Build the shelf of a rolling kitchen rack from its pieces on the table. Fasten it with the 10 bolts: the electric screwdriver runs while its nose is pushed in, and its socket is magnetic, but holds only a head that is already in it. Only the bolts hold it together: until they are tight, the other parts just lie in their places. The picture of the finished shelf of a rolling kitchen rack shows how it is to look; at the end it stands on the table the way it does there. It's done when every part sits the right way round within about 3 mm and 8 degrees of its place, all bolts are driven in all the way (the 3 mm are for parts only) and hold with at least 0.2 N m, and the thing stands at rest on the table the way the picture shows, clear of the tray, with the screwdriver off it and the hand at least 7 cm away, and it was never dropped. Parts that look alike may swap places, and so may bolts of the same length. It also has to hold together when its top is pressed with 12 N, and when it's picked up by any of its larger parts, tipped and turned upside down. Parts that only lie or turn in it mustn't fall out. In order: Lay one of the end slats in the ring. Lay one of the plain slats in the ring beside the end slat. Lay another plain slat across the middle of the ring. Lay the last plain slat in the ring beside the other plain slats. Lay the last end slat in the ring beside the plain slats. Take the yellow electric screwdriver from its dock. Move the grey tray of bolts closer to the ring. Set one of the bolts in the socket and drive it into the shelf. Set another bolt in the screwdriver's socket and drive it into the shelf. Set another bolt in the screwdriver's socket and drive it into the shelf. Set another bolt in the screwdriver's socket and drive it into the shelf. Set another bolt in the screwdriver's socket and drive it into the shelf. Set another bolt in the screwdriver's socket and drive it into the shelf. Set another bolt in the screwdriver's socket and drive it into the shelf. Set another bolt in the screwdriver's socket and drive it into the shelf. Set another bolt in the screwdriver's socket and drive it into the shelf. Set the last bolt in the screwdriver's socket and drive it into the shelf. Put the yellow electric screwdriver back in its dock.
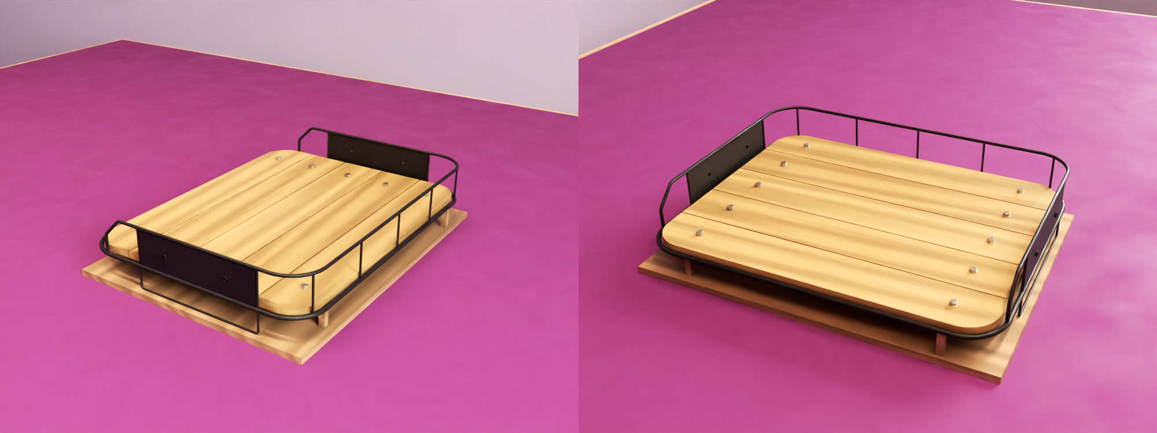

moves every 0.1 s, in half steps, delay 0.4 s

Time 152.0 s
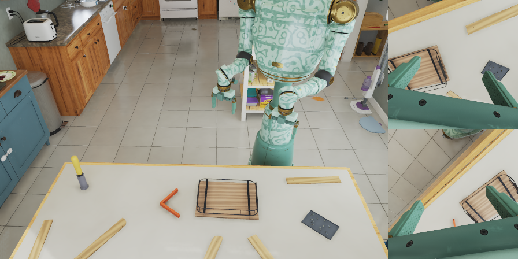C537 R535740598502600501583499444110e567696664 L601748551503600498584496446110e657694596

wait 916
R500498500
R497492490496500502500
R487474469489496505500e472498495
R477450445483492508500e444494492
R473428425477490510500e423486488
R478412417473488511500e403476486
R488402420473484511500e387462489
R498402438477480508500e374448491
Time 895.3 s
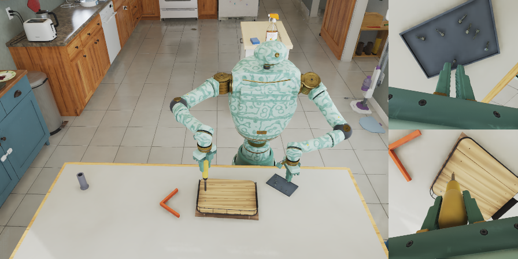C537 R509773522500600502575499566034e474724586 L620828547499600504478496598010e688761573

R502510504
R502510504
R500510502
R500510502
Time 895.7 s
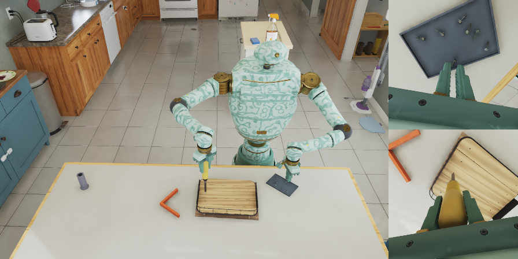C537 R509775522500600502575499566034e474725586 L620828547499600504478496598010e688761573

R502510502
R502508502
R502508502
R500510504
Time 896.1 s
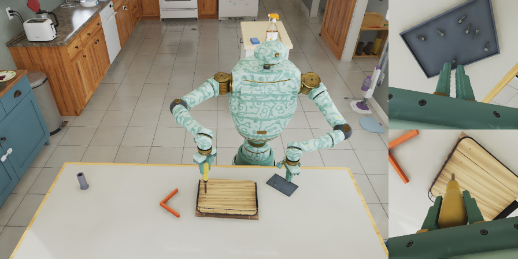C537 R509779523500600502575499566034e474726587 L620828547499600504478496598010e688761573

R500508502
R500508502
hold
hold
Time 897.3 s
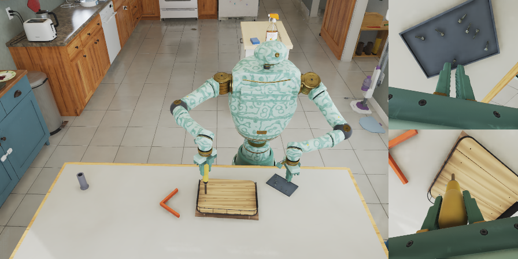C537 R509781523499600502575499566034e474728587 L620828547499600504478496598010e688761573

L490506497500498500500
L484510498
R500510502 L484514498500498500500
L490516497
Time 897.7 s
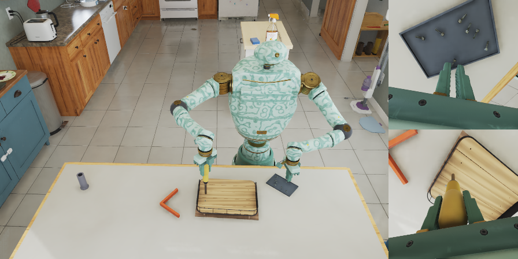C537 R509781523499600502575500566034e474729587 L620828547499600504478496598010e689761573

L496516498
L500512498
hold
hold
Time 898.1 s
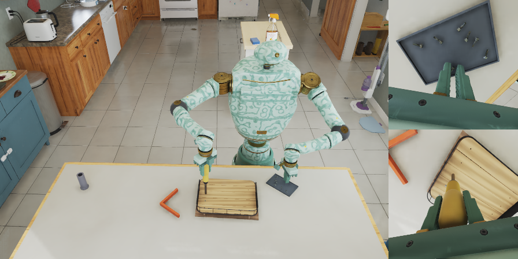C537 R509781523499600502575500566034e474729587 L617830546499600504477496597010e686763572

L500498500500500500497
R500510502
hold
hold
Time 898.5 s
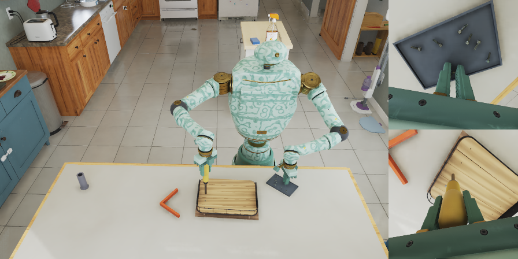C537 R509782523499600502575500566034e474729587 L617832546499600504477496597010e685764573

L498500498500500500497
R500510502 L492500495
L487500491
L483500488500500500507
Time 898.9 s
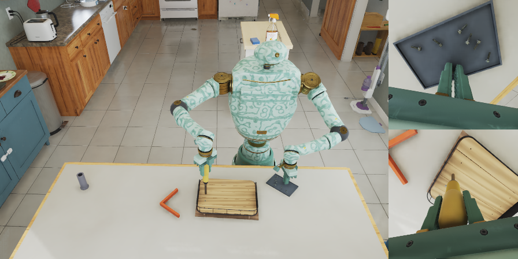C537 R509782523499600502575500566034e474729587 L617832546499600504477496597006e685764573

R500510502 L483500486500500500514
L489500491500500500505
hold
hold
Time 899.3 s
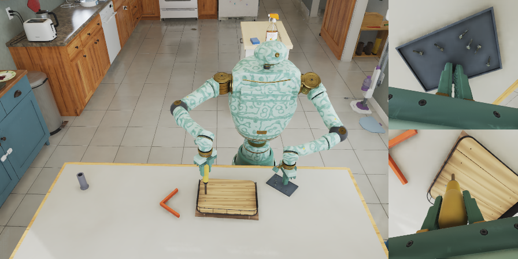C537 R509782523499600502575500566034e474729587 L615832544499600504477496597006e683764572

hold
R502510502
L500498500
L500494500
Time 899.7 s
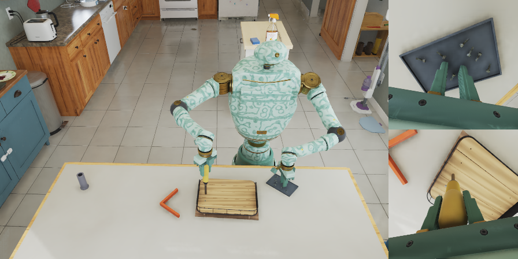C537 R509782523499600502575499566034e474729587 L613832543499600505477495597020e680764571

R500510502 L502488500
L512482503
L522478504500500500503
L524484504
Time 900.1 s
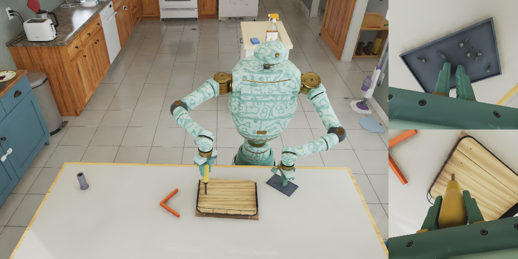C537 R509782523499600502575500566034e474729587 L614832543499600504477495597011e681764571

L518492504500500500495
R500510504
hold
R500510502
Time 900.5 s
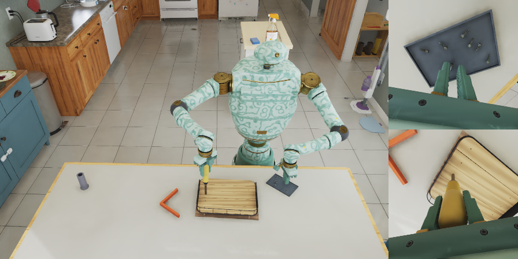C537 R509782523499600502575500566034e474729587 L617828544499600504477496597014e684762571

hold
hold
hold
hold
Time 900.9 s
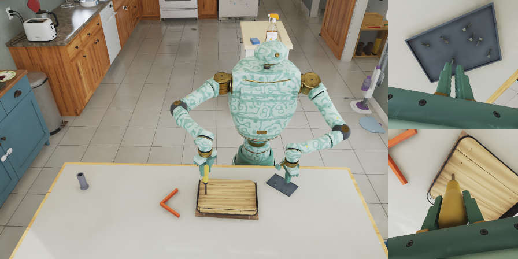C537 R509782523499600501575500567034e474730587 L618828544499600504477496597008e686761572

hold
hold
hold
hold
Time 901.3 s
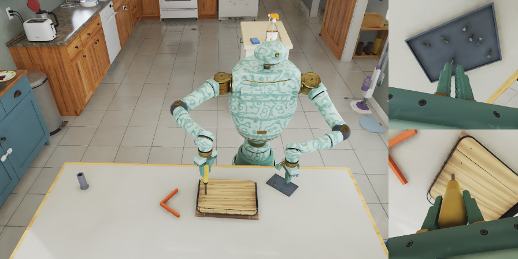C537 R509782523499600502575500566034e474730587 L618828544499600504477496597008e686761572

hold
hold
hold
hold
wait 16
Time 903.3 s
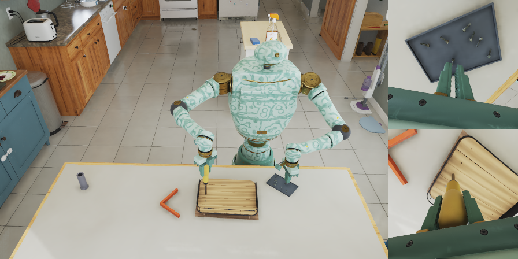C537 R509782523499600502575500566034e474730587 L618828544499600504477496597008e686761572

hold
hold
hold
hold
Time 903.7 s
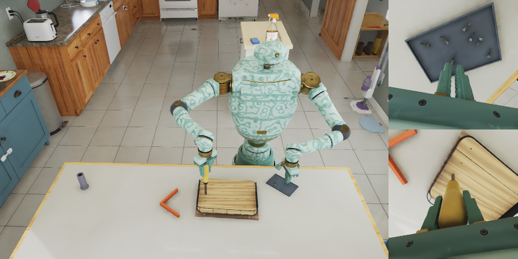C537 R509782523499600502575500566034e474730587 L618828544499600504477496597008e686761572

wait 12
L500500500
L504504498500496498500
L506510499500494498500
L504516500500494500500
L502518500500496500500
L502516498
L500512500
hold
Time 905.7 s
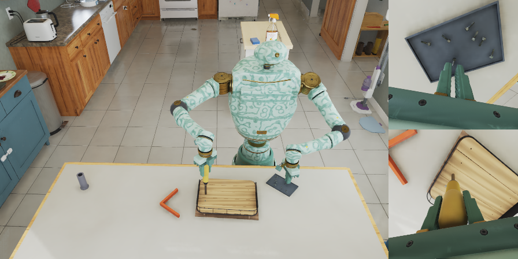C537 R509782523499600502575500566034e474730587 L619829544500600504474496596008e686761572

hold
L500500500498500500503
L500500500500500500503
L500500500500500500496
